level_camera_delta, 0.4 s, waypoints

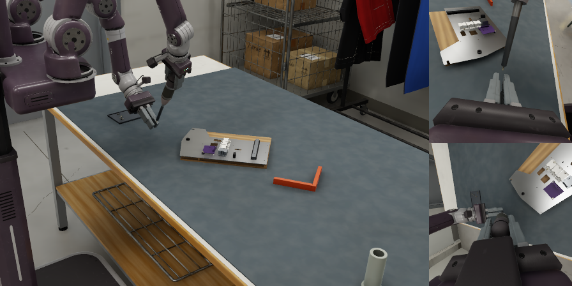R -120 589 1612, -13 85 51, 67 46 -59, 36. L -201 781 1688, 55 60 -58, -72 0 -69, 9. Base. Camera 845, 1 45 89, 100 -2 0

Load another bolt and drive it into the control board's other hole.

R500499500500500500491 L497498504500500500510 B500500500
